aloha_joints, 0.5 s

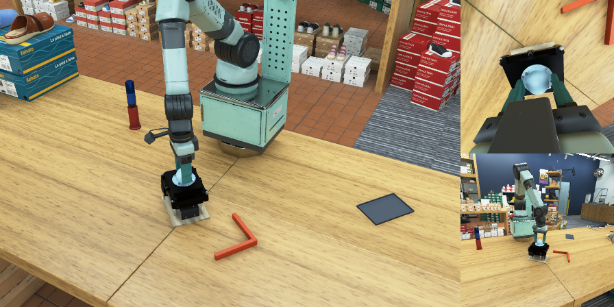R joints 14 40 25 118 -35 29 -102, 419 16 145, 0 0 -100, 66 76 0, 56. Camera 1320 670 973, -72 -40 -57, -48 88 0
[0.244, 0.706, 0.443, 2.057, -0.610, 0.507, -1.780, 0.59]

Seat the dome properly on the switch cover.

[0.243, 0.707, 0.440, 2.059, -0.613, 0.503, -1.778, 0.17]
